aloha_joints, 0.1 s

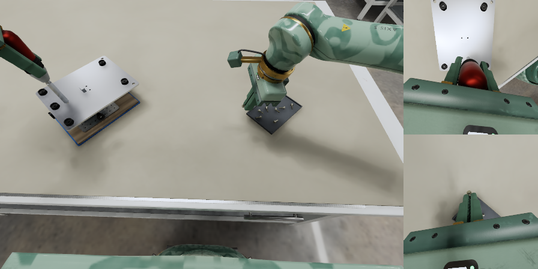R joints 100 37 -93 105 -121 88 -56, 528 -116 60, 8 17 -98, 99 13 10, 3. L joints 99 73 -67 108 134 -111 17, 508 354 196, 17 -22 -96, -81 -58 -1, 36. Torso joints 198. Base. Camera 198 1 454, 51 1 -86, 3 -100 0
[1.721, 1.278, -1.175, 1.879, 2.344, -1.933, 0.292, 0.33, 1.753, 0.648, -1.629, 1.830, -2.117, 1.543, -0.969, 0.02, 0.198, 0.000, 0.000, 0.000]

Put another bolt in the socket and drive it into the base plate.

[1.713, 1.278, -1.178, 1.876, 2.342, -1.927, 0.285, 0.00, 1.688, 0.633, -1.537, 1.852, -2.104, 1.444, -0.855, 0.00, 0.198, 0.000, 0.000, 0.000]
